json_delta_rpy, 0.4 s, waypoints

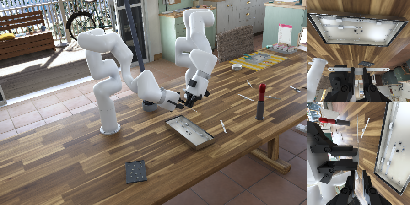R 368 -19 186, 0 84 -55, 0 -55 -84, 17. L 413 12 198, 1 -58 -81, 100 1 0, 17. Camera 1476 -857 920, -76 46 -46, 55 83 -8

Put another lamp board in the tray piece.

{"right": {"position": {"x": -0.4, "y": -6.2, "z": 3.2}, "grip": 0.18}, "left": {"position": {"x": 0.0, "y": 0.5, "z": 0.5}, "grip": 0.10}}
